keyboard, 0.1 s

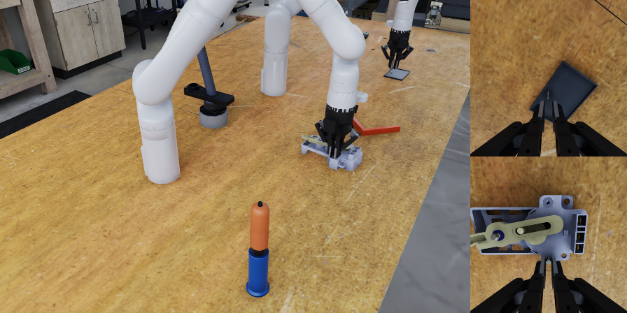R 275 630 969, 1 100 0, 78 -1 -63, 8. L 665 639 1652, 0 100 0, 100 0 -5, 11. Camera 692, -1 56 83, 100 1 0

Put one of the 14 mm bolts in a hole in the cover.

R> x8 L> f4 w1 x3
